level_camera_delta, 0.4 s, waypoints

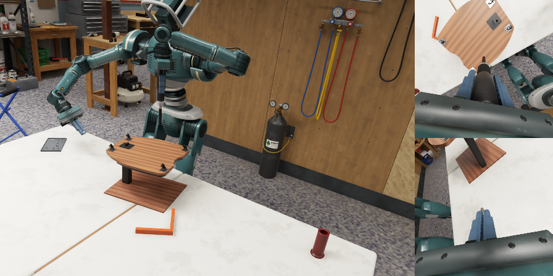R -526 667 1421, 69 64 -34, -62 27 -74, 2. L -146 371 1250, 0 100 -1, -23 1 97, 35. Base. Camera 808, 4 41 91, 100 -10 0

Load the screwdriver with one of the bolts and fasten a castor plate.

R564471461466487480498 L360530555501500501486 B500500500
